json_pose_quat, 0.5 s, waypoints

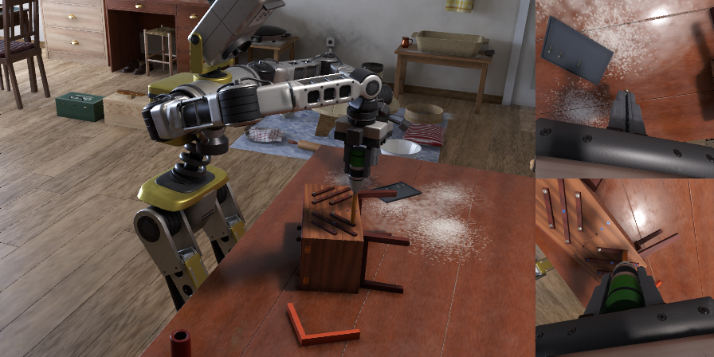R 498 -69 297, 0 0 -100, 100 0 0, 37. L 386 357 144, 0 0 -100, -22 -98 0, 2. Base. Camera 987 -1352 885, -45 79 -41, 86 50 2
{"right": {"position": [0.498, -0.069, 0.297], "rotation": [0.000, 0.706, 0.708, 0.003], "gripper": 0.037}, "left": {"position": [0.386, 0.357, 0.144], "rotation": [0.000, -0.994, 0.111, -0.001], "gripper": 0.002}, "base": [0.000, 0.000, 0.000]}

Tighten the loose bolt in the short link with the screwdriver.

{"right": {"position": [0.498, -0.069, 0.293], "rotation": [0.001, 0.706, 0.708, -0.001], "gripper": 0.000}, "left": {"position": [0.392, 0.341, 0.166], "rotation": [-0.002, -0.910, 0.414, -0.003], "gripper": 0.000}}
